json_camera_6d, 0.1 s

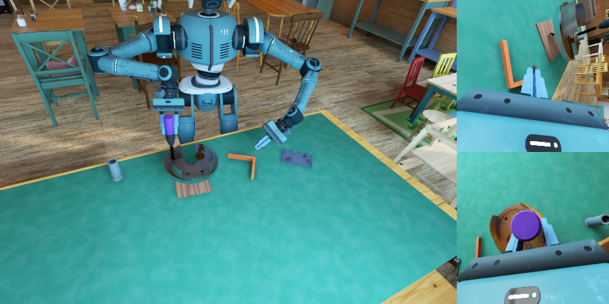R -219 -78 1011, 0 99 12, -99 2 -10, 35. L 129 -24 1197, -76 64 10, -64 -76 -10, 3. Base. Camera 876, 6 -75 -66
{"right": {"position": [-0.219, -0.078, 1.011], "rotation": [0.102, 0.117, -0.988, -0.995, 0.016, -0.100], "gripper": 0.035}, "left": {"position": [0.129, -0.024, 1.197], "rotation": [-0.012, 0.141, -0.990, -0.645, -0.758, -0.100], "gripper": 0.003}, "base": [0.000, 0.000, 0.000]}

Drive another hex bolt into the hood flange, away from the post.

{"right": {"position": [-0.220, -0.074, 1.013], "rotation": [0.101, 0.112, -0.989, -0.995, 0.016, -0.100], "gripper": 0.001}, "left": {"position": [0.101, -0.024, 1.179], "rotation": [-0.083, -0.142, -0.986, -0.547, -0.821, 0.164], "gripper": 0.000}, "base": [0.000, 0.000, 0.000]}
